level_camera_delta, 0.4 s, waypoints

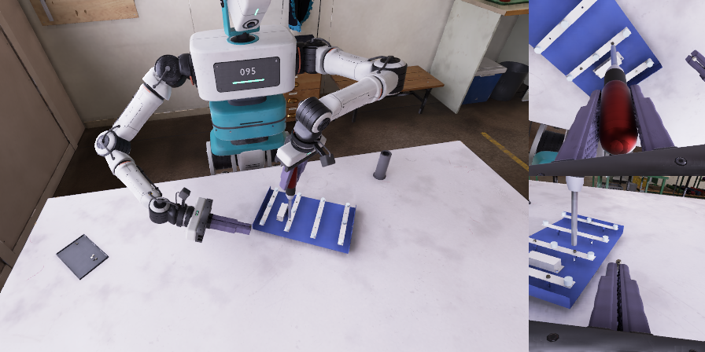R -79 715 545, 96 26 -9, -9 0 -100, 2. L 50 592 618, -17 96 20, -76 0 -65, 35. Base. Camera 801, -2 68 74, 100 4 0

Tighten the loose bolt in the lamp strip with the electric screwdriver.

R500500500500500500498 L501511499500500500490
